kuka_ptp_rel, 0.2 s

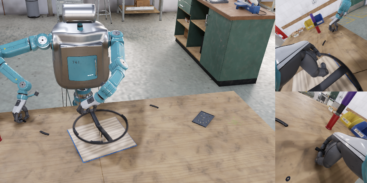R joints 45 82 -74 125 14 -59 120, 430 -389 -4, 18 19 -97, 74 -67 0, 4, tips 18 33 105, 18 61 106, 7 44 72. L joints 84 -3 -50 31 86 -84 -49, 589 -15 128, -29 -6 -96, -18 98 -1, 17, tips 17 -25 106, 17 -69 108, 7 -43 74. Torso joints 236. Base. Camera 1930 -95 1093, -82 23 -52, 24 97 5

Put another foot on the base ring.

R: GRIP(1.0)
R: SET_index({index_x -0.1, index_y -2.5, index_z -0.3})
R: SET_middle({middle_x 0.0, middle_y 0.1, middle_z -2.8})
L: GRIP(17.2)
